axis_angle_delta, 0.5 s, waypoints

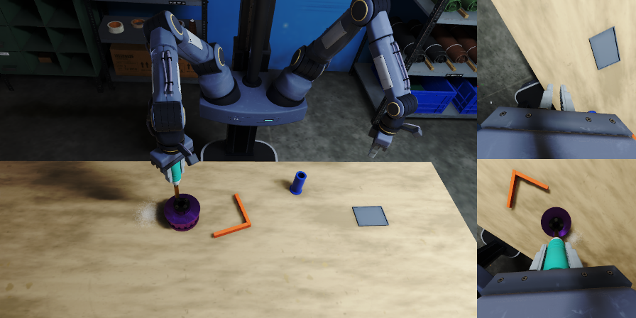R 587 -291 233, 0 0 -100, 71 -70 0, 35. L 428 398 152, 0 0 -100, 87 -49 0, 14. Base. Camera 1146 -197 987, -63 10 -77, 5 100 8

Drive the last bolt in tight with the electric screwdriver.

right position: 2.3 2.0 0.7; gripper: 0.0
left position: 0.0 0.0 0.0; rotation: -0.99 0.11 -0.03 0.1
base: 0.0 0.0 0.0
